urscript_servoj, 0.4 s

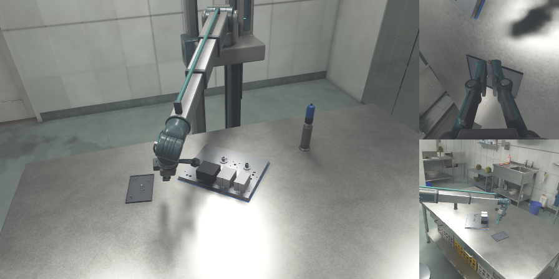R joints 25 82 252 252 -17 -107 -111, 801 -426 85, -49 -8 -87, 87 -13 -48, 6. Torso joints 690. Base. Camera 1682 -464 831, -80 19 -57, 25 97 -4
servoj([0.4428, 1.4280, 0.252, 0.252, -0.2946, -1.8605, -1.9299])
rq_move(239)
set_torso([0.690])
set_base([0.000, 0.000, 0.0000])

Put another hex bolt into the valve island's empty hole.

servoj([0.4347, 1.4370, 0.245, 0.245, -0.1605, -1.8448, -2.2088])
rq_move(245)
